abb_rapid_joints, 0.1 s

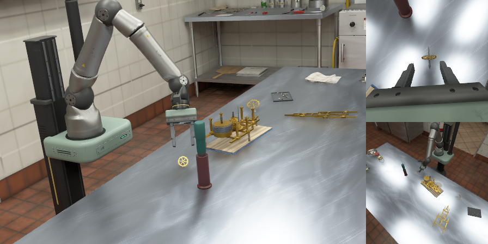R joints -3 26 12 121 -60 41 -58, 518 -2 837, 26 -44 -86, -86 -51 0, 55. Torso joints 430. Base. Camera 1371 -1309 1443, -52 80 -32, 85 51 -9
MoveAbsJ [-3.3,26.1,11.6,120.5,-60.3,41.0,-58.3], vmax, fine, tool0;
g_MoveTo 55.5;
Set_torso [429.9];
Set_base [0.0,0.0,0.0];

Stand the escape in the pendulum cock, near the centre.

MoveAbsJ [-3.8,26.5,10.6,121.3,-61.9,40.5,-55.5], vmax, fine, tool0;
Set_base [0.0,0.2,0.0];
